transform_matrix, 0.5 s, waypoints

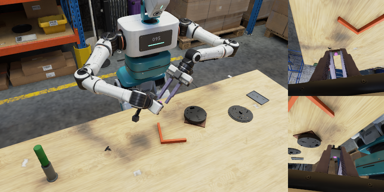R 441 -129 159, -41 60 -69, -89 -41 17, 25. L 429 -95 179, 19 -70 -69, 89 42 -18, 35. Base. Camera 1163 -539 927, -69 32 -65, 42 91 0
right matrix: 0.182 -0.895 -0.408 0.441 -0.689 -0.412 0.596 -0.129 -0.702 0.172 -0.692 0.159; gripper: 0.025
left matrix: -0.411 0.892 0.188 0.429 0.583 0.416 -0.698 -0.095 -0.701 -0.177 -0.691 0.179; gripper: 0.035
base: 0.000 0.000 0.000

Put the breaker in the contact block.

right matrix: 0.179 -0.895 -0.408 0.441 -0.689 -0.410 0.598 -0.129 -0.703 0.174 -0.690 0.159; gripper: 0.020
left matrix: -0.411 0.892 0.188 0.432 0.583 0.416 -0.698 -0.104 -0.701 -0.177 -0.691 0.168
